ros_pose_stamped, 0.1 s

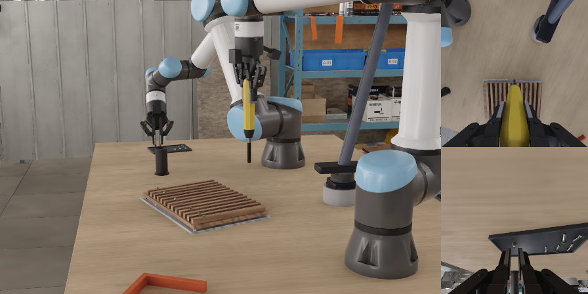R 472 -711 39, 1 61 -79, -100 2 0, 12. L 253 -40 303, -2 -1 -100, -37 93 0, 29. Camera 569 1569 539, -14 -96 -23, -99 15 0
right_pose: {position: {x: 0.4719, y: -0.7107, z: 0.0387}, orientation: {x: -0.664, y: 0.674, z: 0.226, w: 0.232}}
right_gripper: {position: 0.0120}
left_pose: {position: {x: 0.2532, y: -0.0400, z: 0.3030}, orientation: {x: 0.188, y: -0.982, z: 0.003, w: 0.010}}
left_gripper: {position: 0.0286}

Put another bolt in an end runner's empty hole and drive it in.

right_pose: {position: {x: 0.4720, y: -0.7107, z: 0.0376}, orientation: {x: -0.664, y: 0.674, z: 0.226, w: 0.232}}
left_pose: {position: {x: 0.2532, y: -0.0402, z: 0.3041}, orientation: {x: 0.188, y: -0.982, z: 0.004, w: 0.010}}
left_gripper: {position: 0.0194}
